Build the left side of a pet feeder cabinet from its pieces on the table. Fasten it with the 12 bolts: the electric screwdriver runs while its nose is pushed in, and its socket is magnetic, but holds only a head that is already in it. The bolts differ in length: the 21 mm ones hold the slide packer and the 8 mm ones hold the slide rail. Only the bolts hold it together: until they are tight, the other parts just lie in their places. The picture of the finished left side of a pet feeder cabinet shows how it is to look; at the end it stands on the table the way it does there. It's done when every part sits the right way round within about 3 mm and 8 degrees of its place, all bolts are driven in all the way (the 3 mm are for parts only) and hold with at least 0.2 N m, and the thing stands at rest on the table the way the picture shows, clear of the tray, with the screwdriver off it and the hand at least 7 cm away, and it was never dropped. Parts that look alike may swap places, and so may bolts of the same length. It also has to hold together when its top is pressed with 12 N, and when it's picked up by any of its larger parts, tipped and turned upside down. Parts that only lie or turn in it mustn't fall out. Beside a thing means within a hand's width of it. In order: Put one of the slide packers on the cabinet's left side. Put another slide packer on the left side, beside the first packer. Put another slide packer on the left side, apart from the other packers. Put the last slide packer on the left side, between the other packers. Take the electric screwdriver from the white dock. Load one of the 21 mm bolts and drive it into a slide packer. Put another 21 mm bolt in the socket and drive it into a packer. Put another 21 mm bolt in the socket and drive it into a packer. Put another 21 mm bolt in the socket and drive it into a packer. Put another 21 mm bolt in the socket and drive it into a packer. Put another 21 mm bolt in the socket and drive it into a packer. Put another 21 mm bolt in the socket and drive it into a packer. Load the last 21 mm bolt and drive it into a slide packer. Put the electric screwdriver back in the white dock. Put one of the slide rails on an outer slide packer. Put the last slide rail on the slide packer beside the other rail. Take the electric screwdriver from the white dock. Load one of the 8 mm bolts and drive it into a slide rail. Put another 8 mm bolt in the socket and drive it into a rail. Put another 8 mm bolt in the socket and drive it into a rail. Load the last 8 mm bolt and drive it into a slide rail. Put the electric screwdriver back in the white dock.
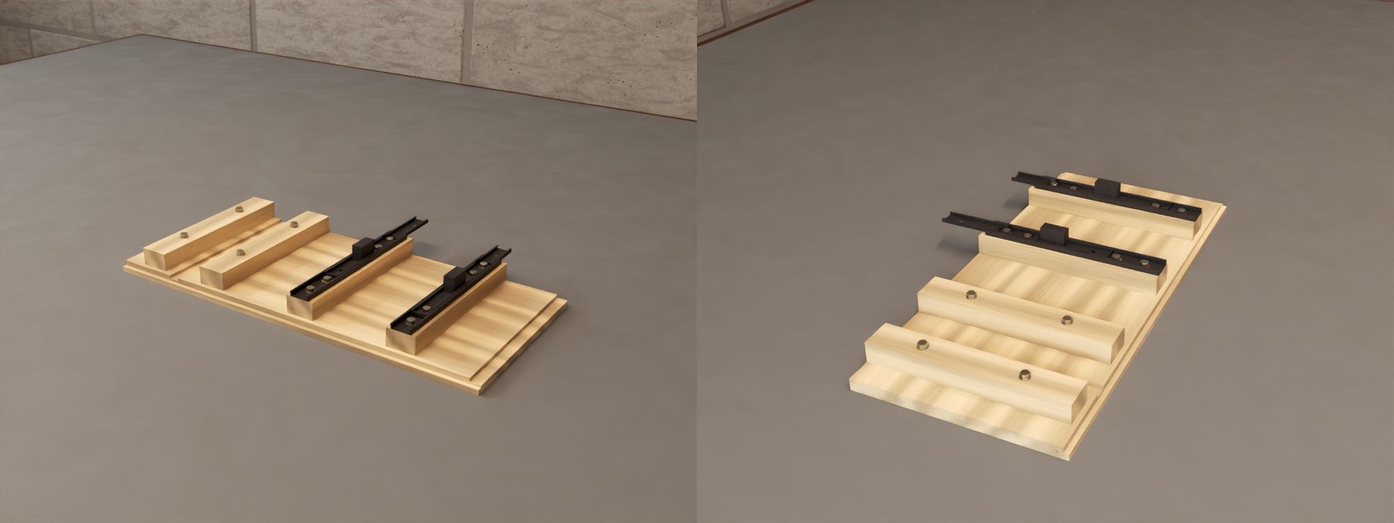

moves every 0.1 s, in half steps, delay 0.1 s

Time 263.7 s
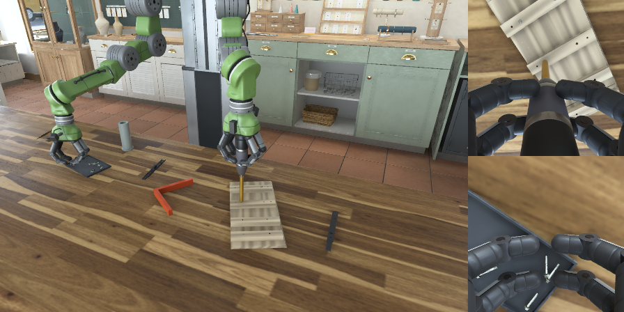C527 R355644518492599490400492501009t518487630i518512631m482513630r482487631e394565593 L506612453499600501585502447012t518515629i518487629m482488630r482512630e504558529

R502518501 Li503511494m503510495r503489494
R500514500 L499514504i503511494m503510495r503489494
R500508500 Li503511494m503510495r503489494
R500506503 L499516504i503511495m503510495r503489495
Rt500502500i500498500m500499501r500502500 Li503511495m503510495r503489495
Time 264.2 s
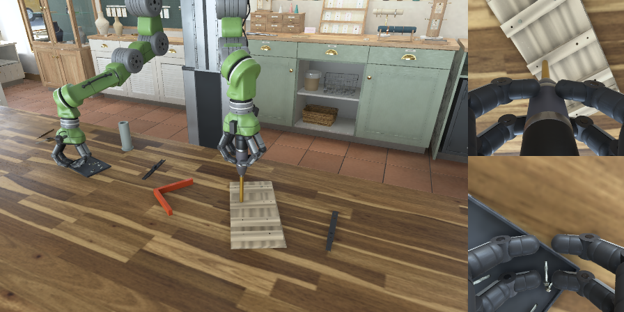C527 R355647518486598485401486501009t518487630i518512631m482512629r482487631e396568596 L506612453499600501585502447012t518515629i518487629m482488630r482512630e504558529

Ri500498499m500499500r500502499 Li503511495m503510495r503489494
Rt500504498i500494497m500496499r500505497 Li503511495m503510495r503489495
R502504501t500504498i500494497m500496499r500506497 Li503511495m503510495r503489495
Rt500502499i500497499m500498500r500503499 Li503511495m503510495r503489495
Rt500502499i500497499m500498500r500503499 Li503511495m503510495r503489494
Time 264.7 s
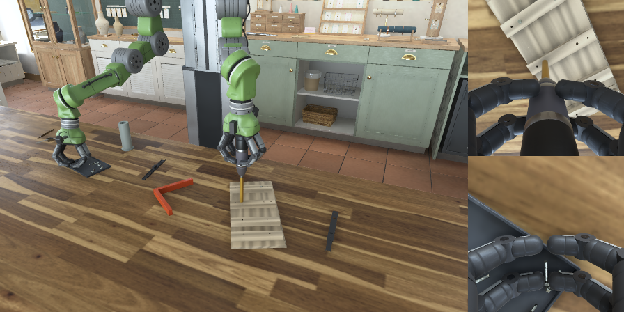C527 R355648519486598485401486501000t518492629i518507628m482508627r482493628e396568596 L506613453499600501585502447012t518515629i518487629m482488630r482512630e503558529

Rm500498500 Li503511495m503510495r503489494
Rt500502499i500497499m500497500r500503499 Lt500493496i503511495m503510495r503489495
Rt500502500 Li503510495m503510495r503489495
L501514506i503510495m503510495r503489495
Rt500502500i500497499m500497500r500504499 Li503511495m503510495r503489494
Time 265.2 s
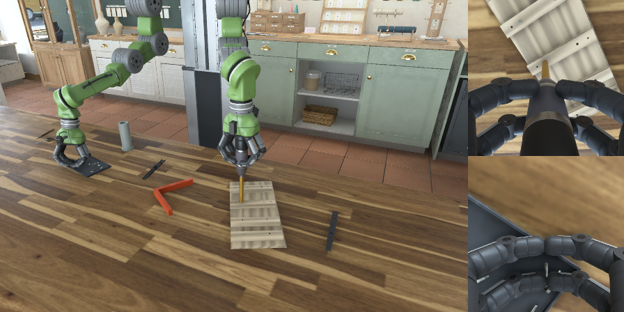C527 R355648519486598485401486501000t518493629i518506628m482507628r482493628e396568596 L506613453499600501585502447012t518514629i518487629m482488630r482512630e504558529

Li503511495m503510495r503489495
Rt500502499 Li503511495m503510495r503489495
L500514503i503511495m503510495r503489495
Li503511495m503510495r503489495
Rr500504498 Li503511495m503510495r503489495
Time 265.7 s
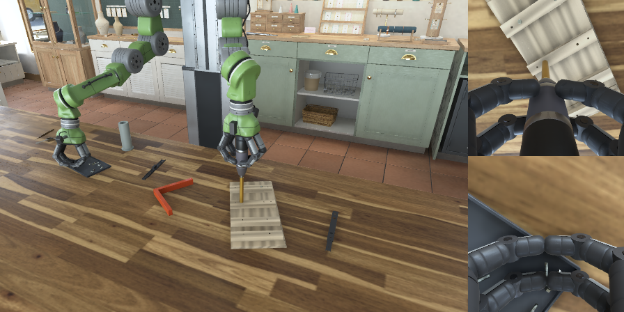C527 R355647519486598485401486501000t518493629i518506628m482507628r482493629e396568596 L506613453499600501585502447012t518514629i518487629m482488630r482512630e504558529

L501514506i503511495m503510495r503489494
Li503511495m503510495r503489494
Li503511495m503510495r503489495
Li503511495m503510495r503489495
Li503511495m503510495r503489495
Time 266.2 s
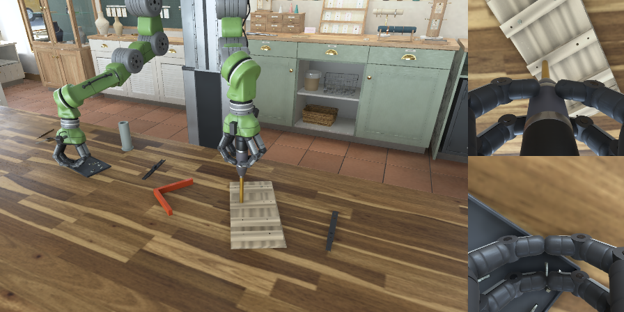C527 R355647519486598485401486501000t518493629i518506628m482507628r482493629e396568596 L506613453499600501585502447012t518514629i518487629m482488630r482512630e504558529

Li503510495m503510495r503489495
L501514506i503510495m503510495r503489495
Rt500503499m500496499 Li503510495m503510495r503489495
Li503511495m503510495r503489495
Li503511495m503510495r503489494
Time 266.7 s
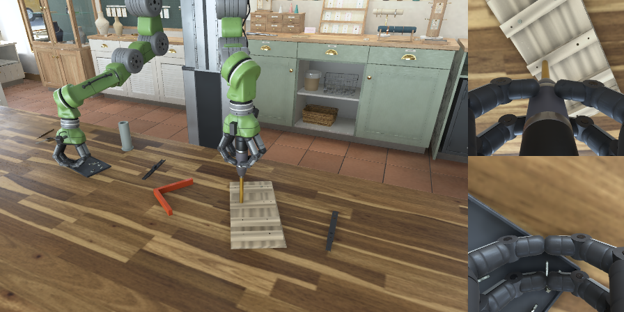C527 R355647519486598485401486501000t518493629i518506629m482507628r482493629e396568596 L506613453499600501585502448011t518514629i518487629m482488630r482512630e504558530

Rt500502499i500496499 Li503511495m503510495r503489494
Li503511495m503510495r503489494
L500514503i503511495m503510495r503489494
Li503511495m503510495r503489494
Li503511495m503510495r503489494
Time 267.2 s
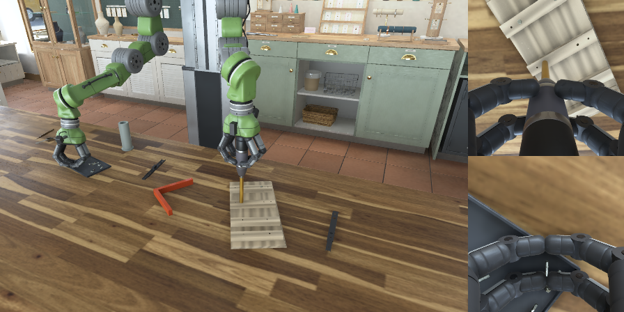C527 R355647519486598485401486501000t518493630i518506629m482507628r482493629e396568596 L506613453499600501585502447011t518514629i518487629m482488630r482512630e504558529

Li503511495m503510495r503489494
Li503511495m503510495r503489494
Li503511495m503510495r503489494
Li503511495m503510495r503489494
Li503511495m503510495r503489494
L501514506t500495498i503508497m503507497r503491496
Lt500497499i502506498m502505498r502493497
Lt500498499i502505499m502504499r502495498
Li502504499m501503499r502496498
Lt500499500i501503500m501502500r501496499
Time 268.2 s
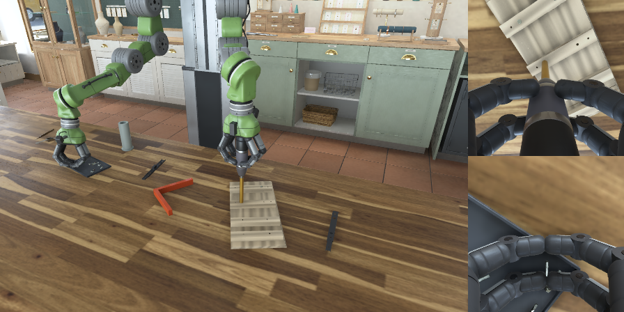C527 R355647519486598485401486501000t518493630i518506629m482507628r482493629e396568596 L506613453499600501585502447011t519514629i518487629m482489630r482512630e504558529

Li501502500m501501500r501497499
Lt500500501i501502500m501501500r501497499
Li501502500m501501500
Li501501501r501498500
Li501501501m501500501r501498500
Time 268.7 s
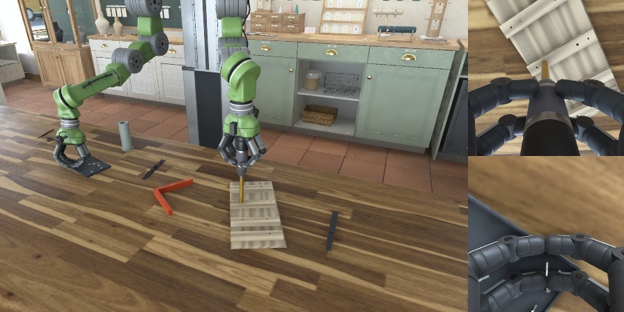C527 R355647519486598485401486501000t518493630i518506629m482507628r482493629e396568596 L506613453499600501585502447012t519514629i518487629m482489629r482513629e504558529

Li501501501m501500501
Lt500499500i501502500m501502500r501496499
Lt500497498i501506498m501505498r501493497
Lt500494497i501510496m501509496r501489495
Li501511495m501510495r501488494
Li501511495m501510495r501488494
Lt500494497i501511496m501510496r501488495
Li501511496m501510496r501488495
Li501511496m501509496r501488495
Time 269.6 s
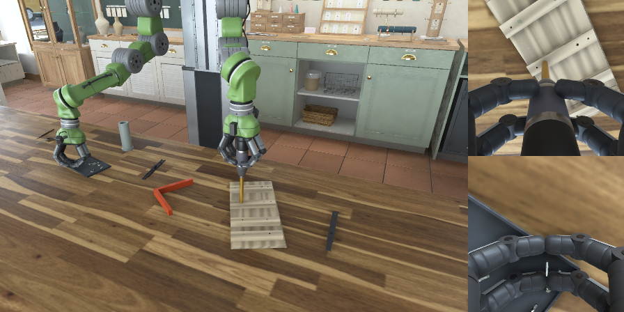C527 R355647519486598485401486501000t518493630i518506629m482507628r482493629e396568596 L506614453499600501585502447011t519514629i518487629m482489629r482513629e504558529

Li501511495m501509495r501488494
Li501510495m501509495r501488494e499492502
Re500502500 Li501510495m501509495r501488494
Li501510495m501509495r501488494
Rr500505498 L501514506i501510495m501509495r501488494
Li501510496m501509496r501488495
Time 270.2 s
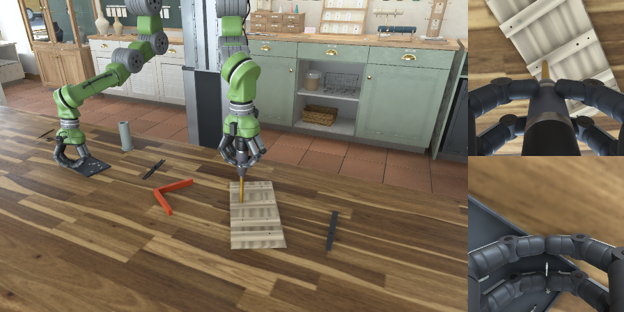C527 R355647519486598485401486501000t518493630i518506629m482507628r482493629e396568596 L506614453499600501585502447011t519514629i518487629m482489629r482513629e504557530

Rm500497499 Li501510496m501509496r501488495
Li501510496m501509496r501488495
Li501510495m501509495r501488494
R502500501 L502510504i501510495m501509495r501488494
R502496501 L502506504502500501500i501510495m501509495r501488494
R502492501 L509502505502500507500t499494496i501510495m501509495r501488494
R500486500 L518500506502500514500i501510495m501509495r501488494
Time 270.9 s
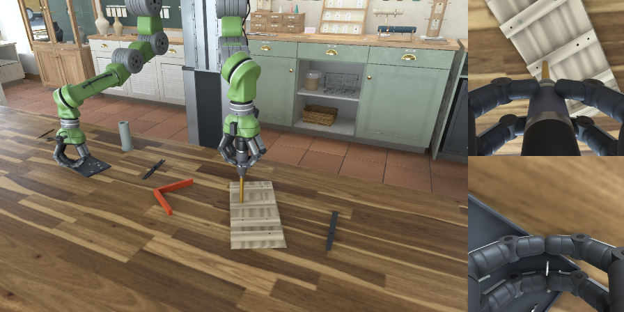C527 R355647518486598486401486501000t518493630i518506629m482507629r482493630e396568596 L506613453498600502585502447011t519514629i518487629m482489629r482513630e504557530

R500478500t500503499i500496498m500496499 L529502505500500523500i501510495m501509495r501488494
R500472500r500504498 L536506506500500528500i501510495m501509495r501488494
R502470501 L539508505499500530500i501510495m501509495r501488494
R500472503t500503498i500495498m500496498r500505498 L539510505499500530500t500493496i501511495m501510495r501488494
R500480503 L538512504501500531500i501511496m501510496r501489495
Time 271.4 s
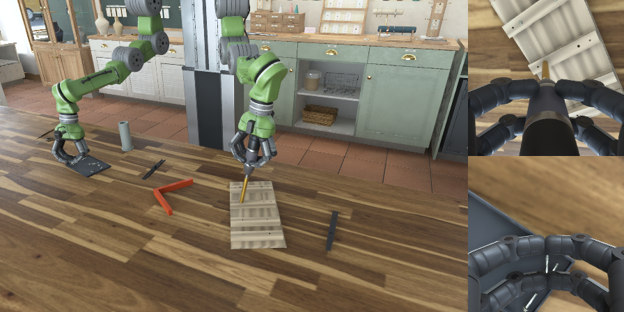C527 R355642518486598485401486501000t518494630i518506629m482506629r482494629e396567597 L512613454479598502583518447011t518514629i518487629m482489629r482512629e511556529

R499488502t500504498 L536516503501500531500i501511495m501510495r501489494
L533516503499500530500i501511495m501509496r501488495
L528514504499500524500i501511494m501509495r501488494
Rm500495498r500505497 L518506504499500517500i501511495m501509496r501488494
L508498503i501511495m501509496r501488494
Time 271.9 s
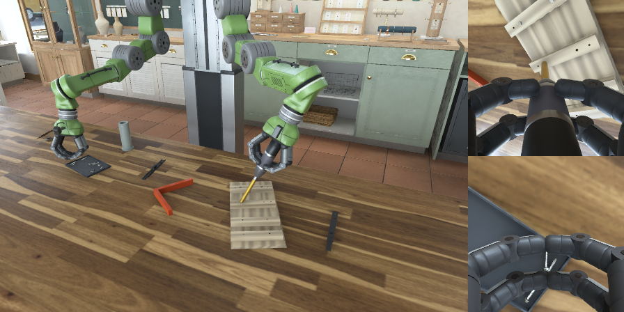C527 R355639518486598485401486501000t518494630i518506630m482506629r482494630e397566597 L520615454455589501575539447011t519514630i518487630m482489629r482512630e523554526

L505488504i501511495m501509496r501488494
L505478504i501511495m501509496r501488494
L505470504i501511494m501509495r501488494
L503468505i501511494m501509495r501488494e502494497
L502474504i501511494m501509495r501488494
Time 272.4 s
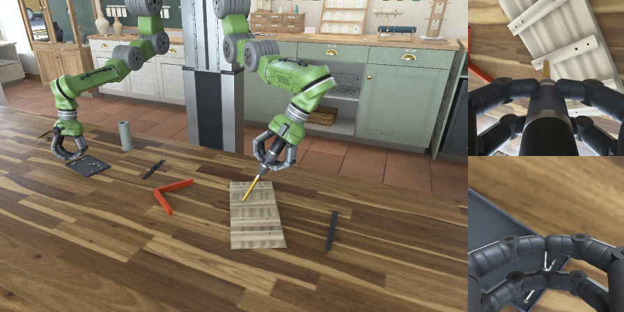C527 R355639518486598485401486501000t518494630i518506630m482506629r482494630e397566597 L522612454452588501574541447011t519514630i518487630m482489630r482512630e524551526

Lt500493495i501511494m501509495r501488494
L499494502i501511494m501509495r501488493
L499496502i501511494m501509495r501488493
Li501511494m501509495r501488493
Li501511494m501509495r501488493
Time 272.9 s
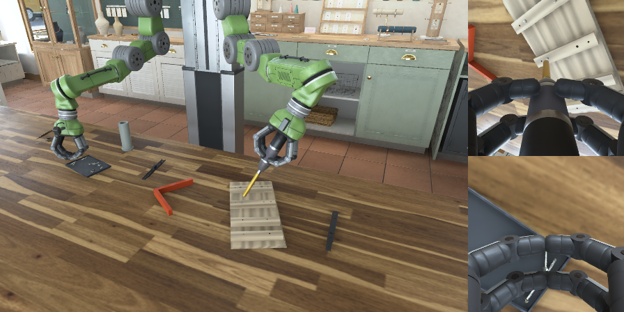C527 R355639518486598485401486501000t518494630i518506630m482506629r482494630e397566597 L522610454452588501574541447010t519514630i518487630m482490630r482512630e525551526

Li501511493m501509494r501488493
Li502511493m501509494r502488493
Li502511493m501509494r502488493
Li502511494m502509495r502488493
Li502511494m502509495r502488493
Li502511494m502509495r502488493
Li502511493m502509494r502488493
Li502511493m502509494r502488493
Li502511493m502509494r502488493
Li502511493m502509495r502488493
Li502511493m502509495r502488493
